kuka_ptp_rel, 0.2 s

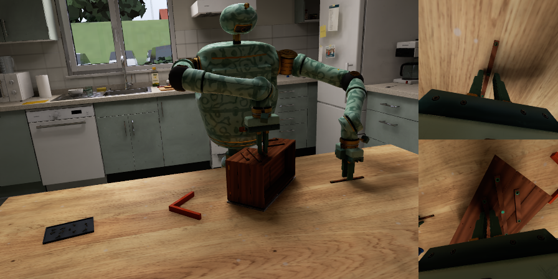R joints 98 16 -100 81 -117 95 38, 522 -55 181, 0 0 -100, -3 -100 0, 9. L joints 75 47 -96 84 -126 79 -71, 497 301 21, 0 0 -100, 100 1 0, 22. Torso joints 325. Base. Camera 1523 -427 538, -94 17 -28, 20 98 -7

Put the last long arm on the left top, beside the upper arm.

R: PTP_REL {A1 -0.31, A2 0.03, A3 -0.08, A4 0.07, A5 -0.16, A6 -0.29, A7 0.21}
R: GRIP(0.0)
L: PTP_REL {A1 -0.59, A2 -0.26, A3 -0.01, A4 -0.69, A5 0.02, A6 -0.69, A7 -0.03}
